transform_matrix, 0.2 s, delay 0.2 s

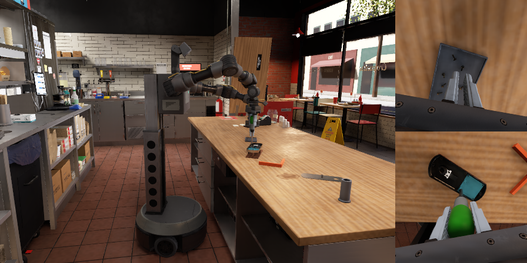R 589 -172 973, 0 0 -100, 47 -88 0, 35. L 642 298 799, 0 -1 -100, 100 -3 0, 11. Base. Camera 375 -1977 1272, -8 98 -19, 100 8 0
right matrix: 0.880 0.475 -0.001 0.589 0.475 -0.880 -0.004 -0.172 -0.003 0.003 -1.000 0.973; gripper: 0.035
left matrix: 0.034 0.999 0.004 0.642 0.999 -0.034 -0.006 0.298 -0.006 0.004 -1.000 0.799; gripper: 0.011
base: 0.000 0.000 0.000

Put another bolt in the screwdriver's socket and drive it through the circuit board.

right matrix: 0.880 0.475 -0.001 0.579 0.475 -0.880 -0.004 -0.168 -0.003 0.003 -1.000 0.961; gripper: 0.000
left matrix: 0.034 0.999 0.005 0.642 0.999 -0.034 -0.006 0.298 -0.006 0.005 -1.000 0.799
base: 0.000 0.000 0.001
